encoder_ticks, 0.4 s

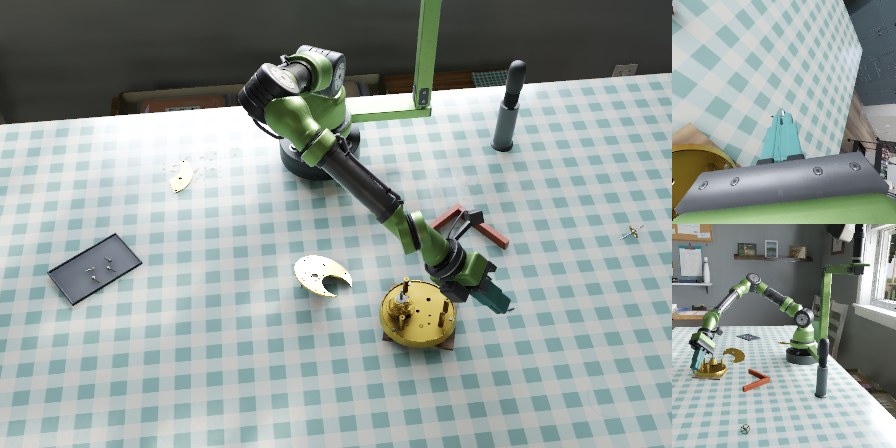R joints 27 56 59 99 -16 23 48, 479 258 843, 22 69 -69, 53 51 68, 2. Camera 1229 -98 1974, -64 7 -76, 11 99 0
2354,2683,2719,3176,1862,2312,2591,2

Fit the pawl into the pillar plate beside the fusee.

2398,2707,2765,3161,1773,2391,2414,0
